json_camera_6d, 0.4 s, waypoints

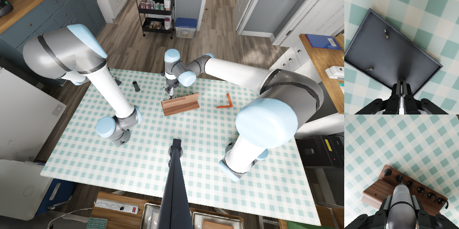R -6 -177 821, -2 41 91, 71 -64 30, 35. L -531 -268 1023, 1 47 89, 98 -17 7, 2. Camera 842, 0 -42 -91
{"right": {"position": [-0.006, -0.177, 0.821], "rotation": [-0.703, -0.656, 0.275, 0.711, -0.637, 0.298], "gripper": 0.035}, "left": {"position": [-0.531, -0.268, 1.023], "rotation": [-0.182, -0.869, 0.459, 0.983, -0.167, 0.074], "gripper": 0.002}}

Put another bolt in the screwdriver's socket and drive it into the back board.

{"right": {"position": [-0.005, -0.175, 0.825], "rotation": [-0.702, -0.656, 0.278, 0.712, -0.637, 0.295], "gripper": 0.026}, "left": {"position": [-0.530, -0.271, 1.018], "rotation": [-0.184, -0.869, 0.459, 0.983, -0.169, 0.075], "gripper": 0.000}}
